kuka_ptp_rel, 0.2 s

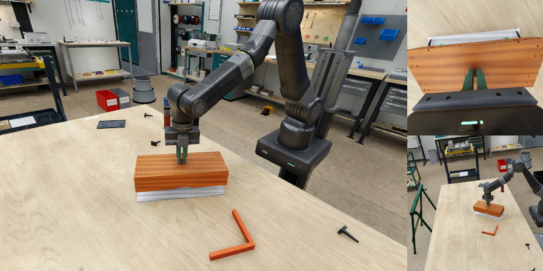R joints 11 48 74 1 58 112, 601 -167 131, 0 2 -100, -84 55 1, 7. Torso joints 444. Base. Camera 979 290 552, -64 -61 -48, -72 69 7

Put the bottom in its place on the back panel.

PTP_REL {A1 -0.10, A2 -0.21, A3 0.28, A4 0.00, A5 -0.10, A6 0.09}
GRIP(0.0)
